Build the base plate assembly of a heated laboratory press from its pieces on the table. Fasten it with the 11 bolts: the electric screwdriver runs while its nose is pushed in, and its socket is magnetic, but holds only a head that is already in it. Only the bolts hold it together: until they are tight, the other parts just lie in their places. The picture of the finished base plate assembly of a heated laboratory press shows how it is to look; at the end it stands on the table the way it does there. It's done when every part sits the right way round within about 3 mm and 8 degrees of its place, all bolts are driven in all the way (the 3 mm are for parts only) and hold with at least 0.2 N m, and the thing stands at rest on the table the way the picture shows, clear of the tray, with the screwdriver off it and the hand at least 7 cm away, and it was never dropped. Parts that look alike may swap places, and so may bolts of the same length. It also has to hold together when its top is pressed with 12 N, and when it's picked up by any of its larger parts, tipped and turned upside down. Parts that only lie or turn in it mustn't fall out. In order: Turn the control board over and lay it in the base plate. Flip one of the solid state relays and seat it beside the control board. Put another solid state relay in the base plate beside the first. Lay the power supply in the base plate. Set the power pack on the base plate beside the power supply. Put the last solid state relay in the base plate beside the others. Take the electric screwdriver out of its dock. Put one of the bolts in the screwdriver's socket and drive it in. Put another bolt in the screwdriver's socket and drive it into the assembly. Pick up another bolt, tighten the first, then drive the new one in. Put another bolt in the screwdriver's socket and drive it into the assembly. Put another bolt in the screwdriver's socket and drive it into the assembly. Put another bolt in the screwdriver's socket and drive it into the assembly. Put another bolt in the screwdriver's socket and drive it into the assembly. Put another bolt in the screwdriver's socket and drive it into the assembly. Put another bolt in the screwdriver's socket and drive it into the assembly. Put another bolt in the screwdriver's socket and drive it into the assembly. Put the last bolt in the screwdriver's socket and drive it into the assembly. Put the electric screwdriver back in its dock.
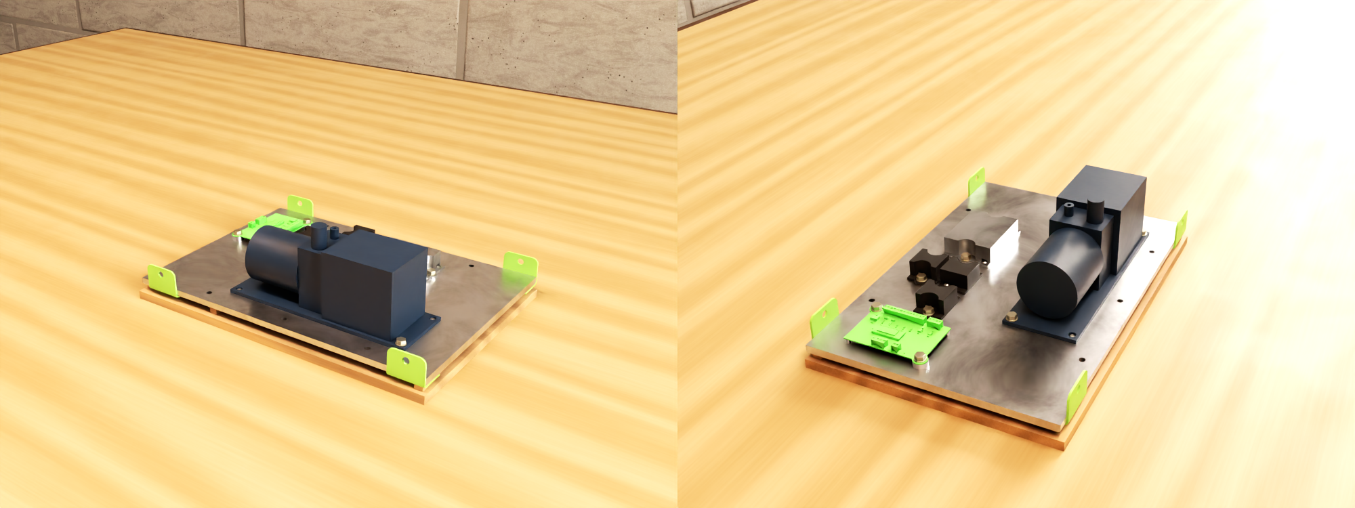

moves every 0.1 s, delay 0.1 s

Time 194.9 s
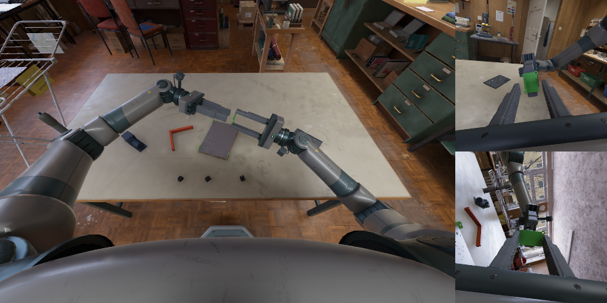C557 R501604355407482532527408527050e616629268 L497603356593517468475468409047e381594311 E499556

L513503495
L508501497
L503500498
hold
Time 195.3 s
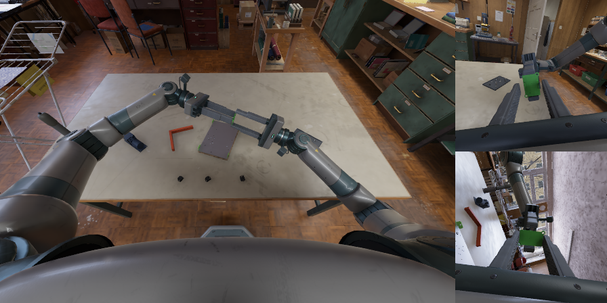C557 R501604355407482532527408527050e616629268 L501604355593518468475469408047e383595312 E499556

L501499498501500500497
L500499498501500500496
L500499498500500500497
L500499499
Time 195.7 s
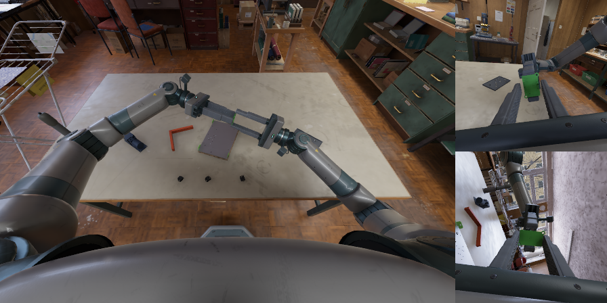C557 R501604355407482532527408527050e616629268 L501604355593518468475469408040e383595312 E499556

L500499499500500500497
hold
L500499499500500500497
hold
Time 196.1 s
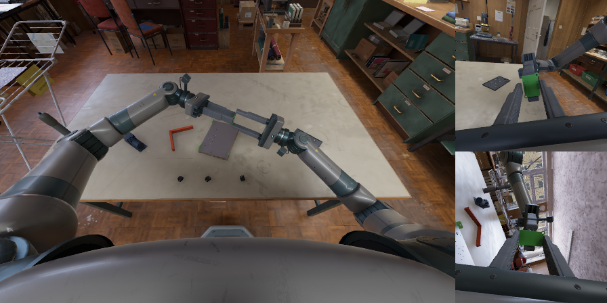C557 R501604355407482532527408527050e616629268 L501604355593518468475469408037e383595312 E499556

L500499499500500500497
hold
L500499499501500500497
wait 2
L500499499500500500496
L500499499500500500508
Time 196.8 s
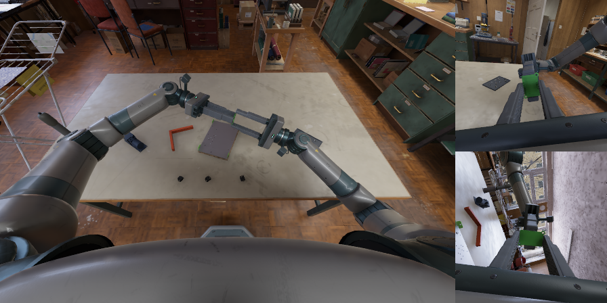C557 R501604355407482532527408527050e616630268 L501604355593518468475469408031e383595312 E499556

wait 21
R499499499500500500514
hold
hold
hold
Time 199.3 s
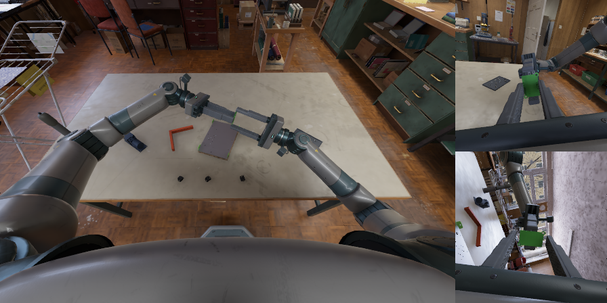C557 R501604355407482532527408527064e616629268 L502604355593518468475469408031e383595312 E499556

L500499499
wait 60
R502499498 L498499499
R508500496 L492500501501500501500
R515502492499500499503e512492491 L485503503503500504500e492489500
R519506487496499496500 L482509502506500509500
R519511483493498493497 L482516500509501515500
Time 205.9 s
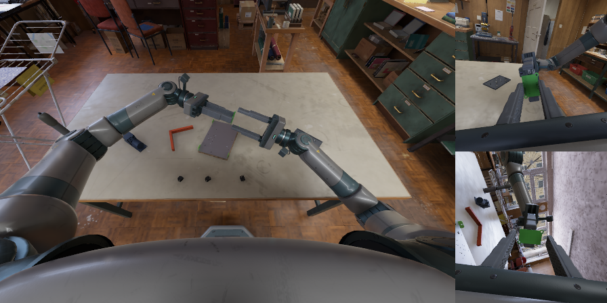C556 R514607359407482532527408527067e628632271 L510607360593519468475470408031e392597317 E499556

R513516481488496490500 L484522498511502519500
R507520481485496488497 L485524499512502520500
R502520480483496487500 L485525499512502521500
R500522480483496486497 L485526499512502521500
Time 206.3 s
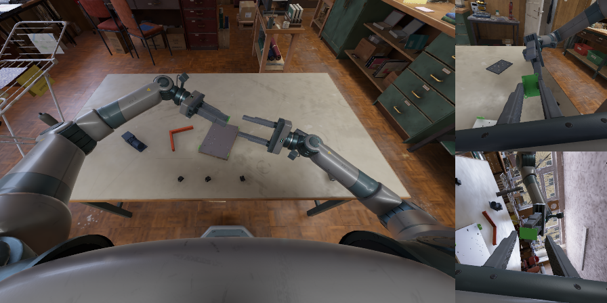C557 R508609349405495530517409538060e629618266 L494611355587539470479476405031e378587313 E499556

R499521480483496485500 L484526498512503522500
R499520480483496485497 L483526498512503522500
R501520480482497485500 L482525498512504522500
R501520479482498485500 L482524498512504521500
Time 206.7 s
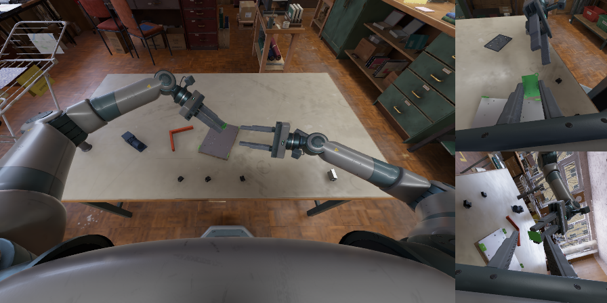C557 R508617342405516525501417556054e639600274 L489621355573563475481484403031e376578315 E499556

R502520479482498485500 L482524499511504521500
R501520479482498484497e501465527 L482524499511504522500
R501520480482498484496 L481523499511504522500
R501520481483499484497 L481522500511505522500
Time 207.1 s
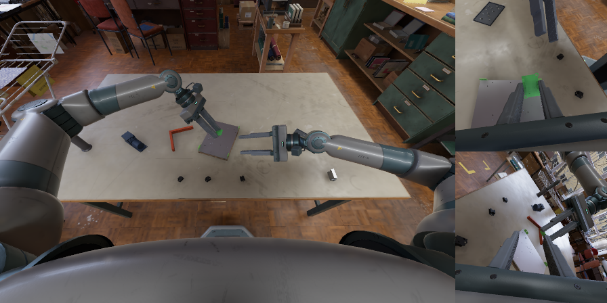C557 R508624336409537517486432572051e643585283 L483629355554582482480492402031e377571318 E499556

R501519480483500484500 L481522500510505522500
R501519479483500484500 L481523500509505522500e519484515
R502519479483500484500e488492522 L481524499509505522500
R502519478483500484497 L481526499509505522500
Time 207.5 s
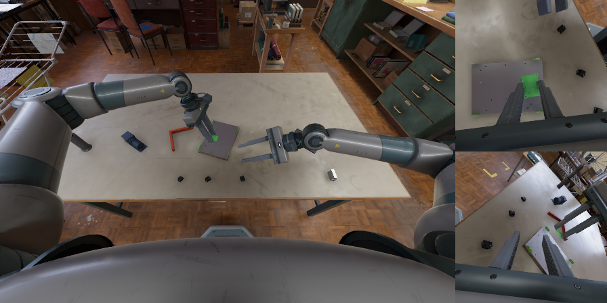C557 R509631329417555507475451583048e641580289 L477637355531595490476497403031e381565322 E499556

R503519479483501484496 L483528499508505521500
R503520479484501483500 L485530499507504518500
R503522479484501483500 L490527499505503513500
R502525480485501483497 L494522500
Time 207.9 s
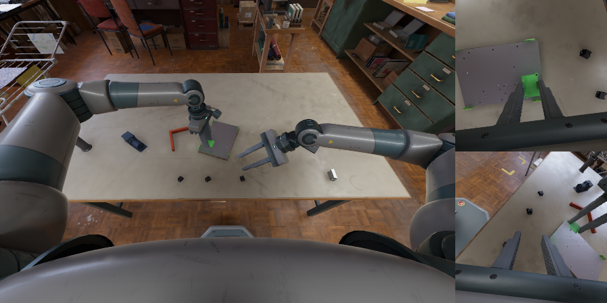C557 R510638322429570495468474591044e636579296 L471647355507600497470500404031e389563327 E499556

R501529481486502485496 L497513499
R501530484489501487500
R501527489492501491500
R501521494 L499499499
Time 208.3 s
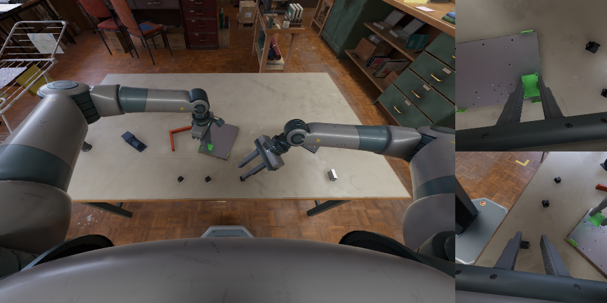C557 R521650321442580484468495594040e640583308 L481656360500600500469500405031e402568333 E499556

hold
R500505499500500499504
hold
R500500499500500500497 L500499499
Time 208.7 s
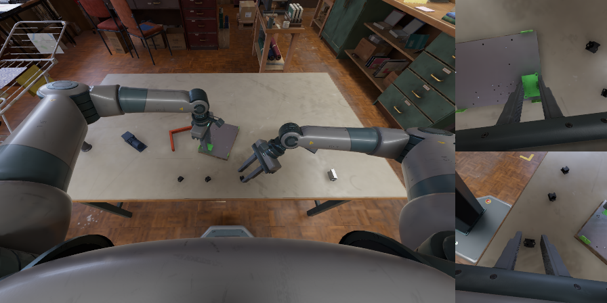C557 R521655320445581481468500595040e638586309 L480656360501600500469500405031e402568333 E499556

R500499499
hold
hold
hold
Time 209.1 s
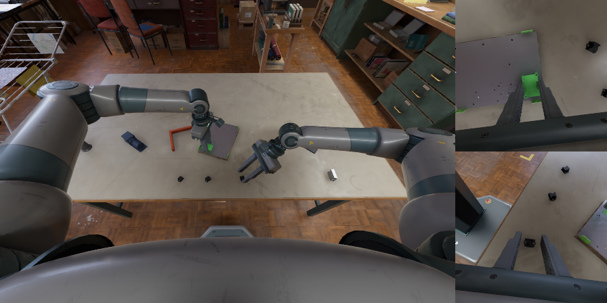C557 R521655320445581481468500595042e638586309 L481656360501600500469500405031e402568333 E499556

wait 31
R499500499
R499505499 L499502499500500501500
R498511498 L499504499
R499514498 L500506499
R499513498 L500506499
